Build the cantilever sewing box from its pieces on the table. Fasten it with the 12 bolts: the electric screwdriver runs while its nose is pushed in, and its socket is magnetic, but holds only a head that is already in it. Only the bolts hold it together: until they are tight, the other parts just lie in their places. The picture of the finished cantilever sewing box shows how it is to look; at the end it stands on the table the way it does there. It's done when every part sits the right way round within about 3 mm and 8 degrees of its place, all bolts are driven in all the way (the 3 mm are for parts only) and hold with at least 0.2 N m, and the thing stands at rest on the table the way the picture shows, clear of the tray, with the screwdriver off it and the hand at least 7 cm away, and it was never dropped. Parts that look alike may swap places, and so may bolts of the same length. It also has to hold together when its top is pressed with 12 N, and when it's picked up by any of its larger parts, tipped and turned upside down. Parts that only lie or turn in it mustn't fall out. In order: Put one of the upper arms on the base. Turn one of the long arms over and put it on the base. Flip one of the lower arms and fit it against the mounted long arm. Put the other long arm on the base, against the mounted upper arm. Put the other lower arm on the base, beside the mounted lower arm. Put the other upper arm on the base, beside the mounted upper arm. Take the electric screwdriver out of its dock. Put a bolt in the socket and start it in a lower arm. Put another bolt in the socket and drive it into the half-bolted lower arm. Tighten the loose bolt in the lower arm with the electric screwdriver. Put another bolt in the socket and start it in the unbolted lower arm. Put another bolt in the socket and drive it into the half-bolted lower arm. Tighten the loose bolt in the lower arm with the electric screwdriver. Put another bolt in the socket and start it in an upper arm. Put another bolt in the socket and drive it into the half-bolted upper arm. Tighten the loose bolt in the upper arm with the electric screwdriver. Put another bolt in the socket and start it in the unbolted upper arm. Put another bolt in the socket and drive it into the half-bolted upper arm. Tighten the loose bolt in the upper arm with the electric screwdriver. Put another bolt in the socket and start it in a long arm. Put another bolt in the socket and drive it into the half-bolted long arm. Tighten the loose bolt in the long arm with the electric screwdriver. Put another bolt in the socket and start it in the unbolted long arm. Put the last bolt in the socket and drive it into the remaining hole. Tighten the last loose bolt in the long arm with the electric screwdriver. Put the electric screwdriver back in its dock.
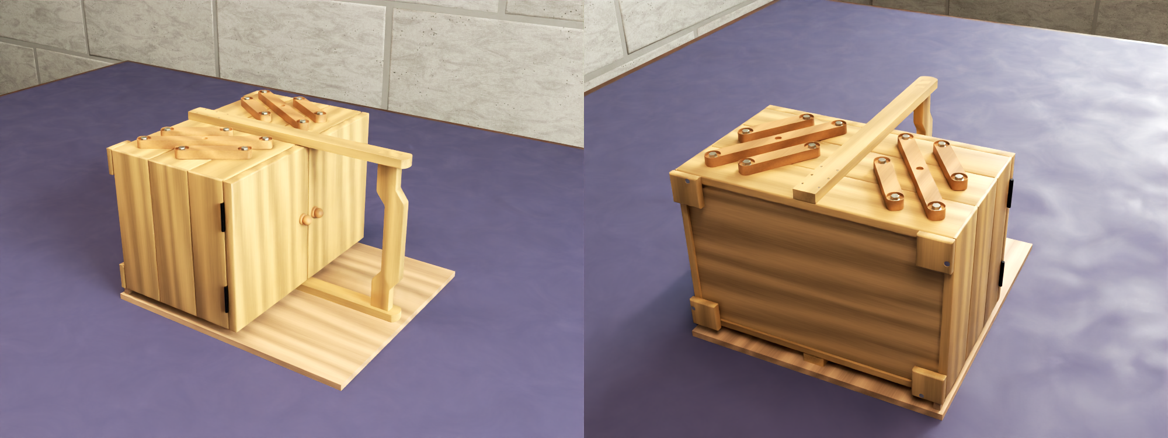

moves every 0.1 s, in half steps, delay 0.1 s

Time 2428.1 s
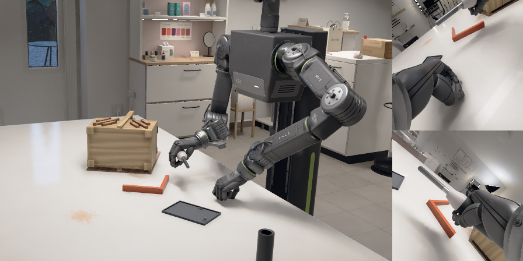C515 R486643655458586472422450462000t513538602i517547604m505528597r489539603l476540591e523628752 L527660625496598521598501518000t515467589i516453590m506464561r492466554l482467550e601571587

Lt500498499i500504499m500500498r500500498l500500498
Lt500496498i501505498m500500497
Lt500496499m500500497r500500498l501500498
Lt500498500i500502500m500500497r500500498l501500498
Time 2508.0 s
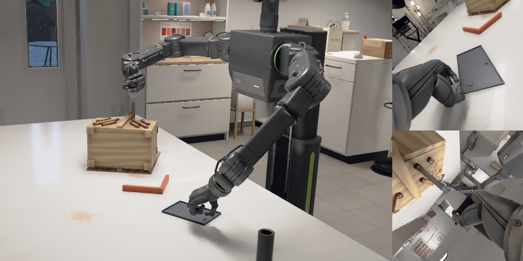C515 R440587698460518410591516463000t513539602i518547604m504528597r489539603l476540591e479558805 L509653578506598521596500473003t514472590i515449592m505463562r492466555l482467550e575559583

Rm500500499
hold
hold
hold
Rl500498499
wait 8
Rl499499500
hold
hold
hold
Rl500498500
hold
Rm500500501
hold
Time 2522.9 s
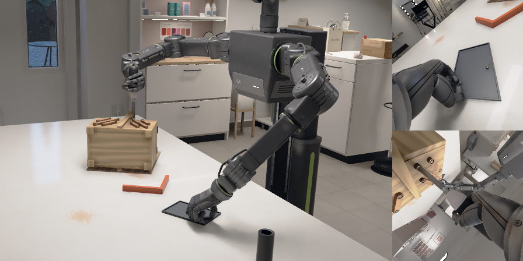C515 R440587698460518410591516463000t513539602i517547604m504528597r489539603l476540591e479558805 L508659582501598522600500499003t514472590i515449592m505463562r492466555l482467550e581563583

Rm501500500 L501502501
L501504501
L501498501
Rm500499499
Rm500498499 Lt501500501
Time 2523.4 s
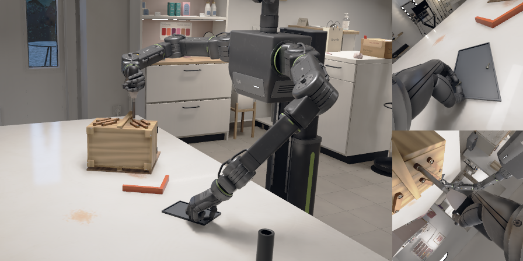C515 R440587698460518410591516463000t513539602i517547604m505528597r489539603l476540591e479558805 L508659583501598522600500499003t514472590i515449592m505463562r492466555l482467550e581564583

Rl501499500
hold
Rm500499499
Rl502498499 L503500500
L501502499
L503504500
Lt499497499i500503499m500500499r500500499
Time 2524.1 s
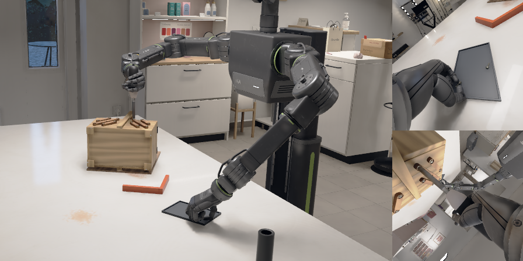C515 R440587698460518410591516463000t513539602i517547604m505528597r489539603l477540591e479558805 L508659582501598522600500499003t516472591i515449592m505463562r492466555l482467550e581564583

Lt500495498i501505498m500500497r500500497l500500498
Lt500494497i501506497l501500498
Li501504498m500500497
Rl501499500 Lt499497499i500503499m500500497r500500498l501500498
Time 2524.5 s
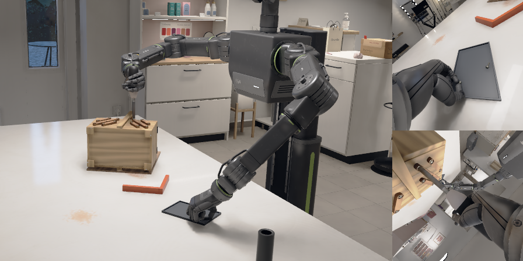C515 R440587698460518410591516463000t513539602i517547604m505528597r489539603l477540591e478558804 L508659582501598522600499499000t516467588i516454589m505463559r492466553l482467548e581564583

L501498501t499497500r500500498
Lt500497500i500502500m500500497r500500498l500500498
Lt500496499i500503499r500500498l500500498
Rl501498499 Lm500500498r500500498
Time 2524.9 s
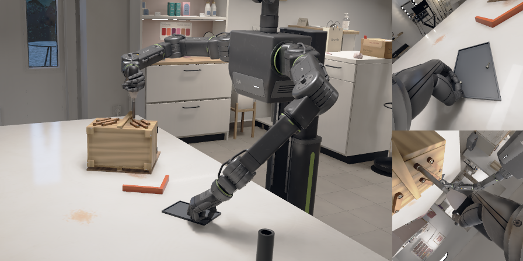C515 R440587698460518410591516463000t513539602i517547604m505528597r489539603l476540592e479558805 L508659582501598522600499499000t515466589i516454590m505463556r492466551l482467546e581564583

Rm500499500 Li501504499m500500498r500500498l500500498
Lt500498500i500502500
L503502500t500497499i500503499m500499499r499499499l500499499
Rm500500499 Lt500496498
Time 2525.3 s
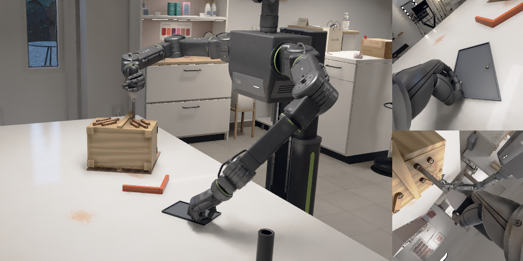C515 R440587698460518410591516463000t513539602i517547604m505528598r489539603l476539591e479558805 L508659582501598522600500499000t515466590i516455591m505463554r492466548l482467544e581564583

Lt500495498i501504498m500499499
Lr500499499l500499499
hold
Lr500499499
Lr500499499
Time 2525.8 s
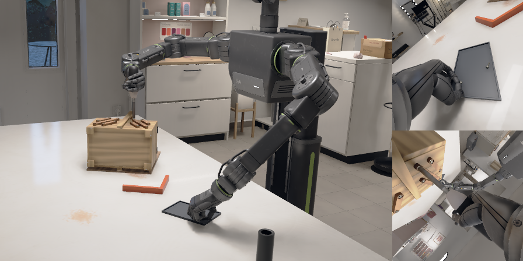C515 R440587698460518410591516463000t513539602i517547604m505528597r489539603l476540591e478558804 L508659582501598522600500499000t515466589i516455591m505462553r492464547l482465543e581564583

hold
Lr500499500
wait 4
L501498501
L501492501
Rm500500501 L501486501
L503482500i501505497
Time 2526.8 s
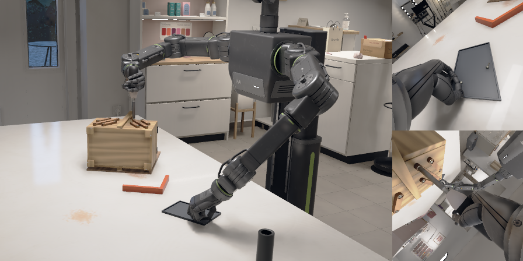C515 R439587698460518410591516463000t513539602i517547604m505528597r489539603l476540591e479558805 L508659582501598522600499499000t515466590i516455591m505462553r492464547l482465543e581563583

L503482500
Rm500499499 L501484501t501496498
L501488501
hold
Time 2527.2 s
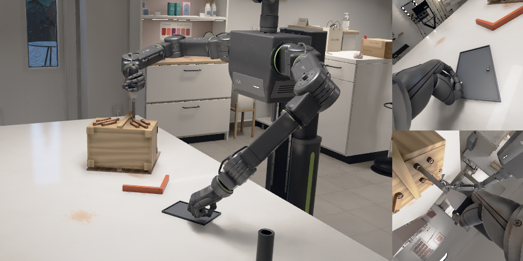C515 R440587698460518410591516463000t513539602i517547604m505528597r489539603l476540591e479558805 L508656582501598522600500499000t515466590i517455591m505462553r492464547l482465543e582561583

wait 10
Rm500500501
hold
hold
Rm500500499
hold
hold
hold
hold
hold
hold
hold
Lt502496498
hold
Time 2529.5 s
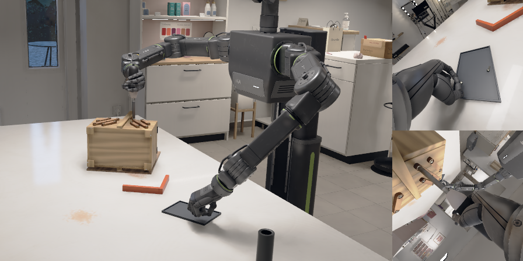C515 R440587698460518410591516463000t513539602i517547604m505528597r489539603l476540591e479558805 L508656582501598522600500499000t515466590i517455591m505462553r492464547l482465543e582561583

hold
hold
hold
hold
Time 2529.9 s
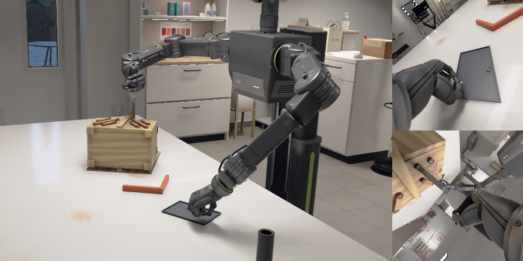C515 R440587698460518410591516463000t513539602i517547604m505528597r489539603l476540591e479558805 L508656582501598522600500499000t516466590i517455591m505462553r492464547l482465543e582561583

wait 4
Rt497511495
hold
Ri499490496
hold
Rt498510496
Ri501491497
hold
hold
Ri500490496
hold
